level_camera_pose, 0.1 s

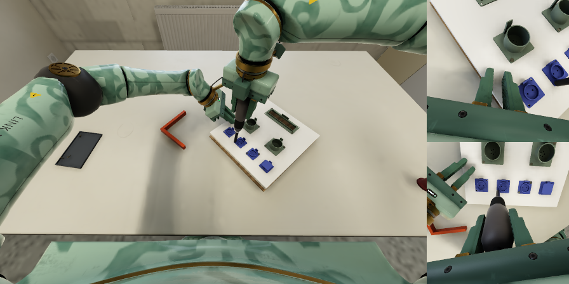R 78 314 297, 0 100 0, 82 0 -57, 34. L 73 463 396, 67 74 -6, -9 1 -100, 15. Base. Head 0 58. Camera 511, 0 85 53, 100 0 0
R520579324500600500582500443034 L518616349567574494491501400015 B500500500 E500500

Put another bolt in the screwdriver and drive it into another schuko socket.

R520580324500600500582500443000 L518617349567574494490500400015
